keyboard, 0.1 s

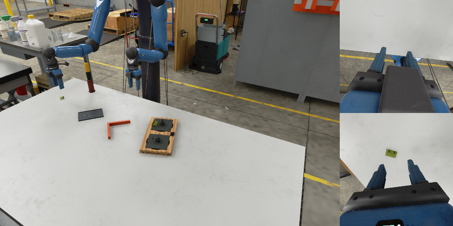R -739 686 1359, 0 100 0, 81 0 -59, 56. L -225 667 1312, -1 100 -2, -84 0 54, 52. Base. Camera 791, 0 55 83, 100 -1 0

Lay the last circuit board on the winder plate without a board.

B 0 -4 0.0
